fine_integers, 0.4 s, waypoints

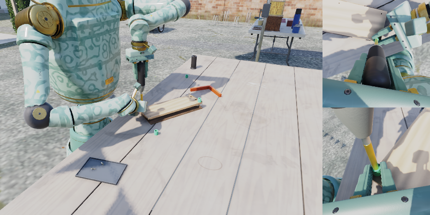R 302 27 55, -15 87 -47, 98 17 1, 17. L 302 34 205, -1 0 -100, -57 -82 0, 36. Base. Camera 811 -804 577, -38 79 -48, 90 44 0
30237,2719,5523,-13940,-16774,-8505,1705,30175,3407,20478,-29950,9461,134,3579,0,0,0

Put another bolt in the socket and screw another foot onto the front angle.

30230,2721,5528,-13937,-16771,-8511,871,30168,3497,20041,-29986,9477,93,2583,3,-10,2
